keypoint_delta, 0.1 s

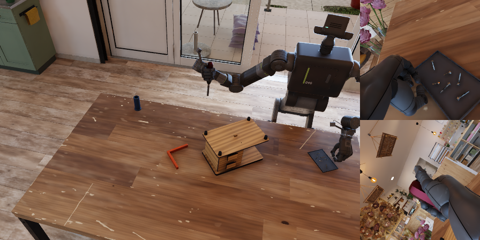R 199 886 1327, 79 -30 -53, -59 -15 -79, 0, tips 64 97 78, 21 40 86, 5 32 74, -10 30 69, -29 42 75. L 846 1287 1043, -27 96 0, 2 0 100, 0, tips 18 -37 104, 19 -56 105, 7 -44 72, -10 -41 65, -21 -39 58. Base. Camera 2065, -1 69 73, 100 1 0

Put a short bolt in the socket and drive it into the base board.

R500499500501501500501501500t500498502i500499496m499501494r500501495l500500498 L516488500499500500499500500t501489495i502509495m500500497r500500497l501500497 B500500500
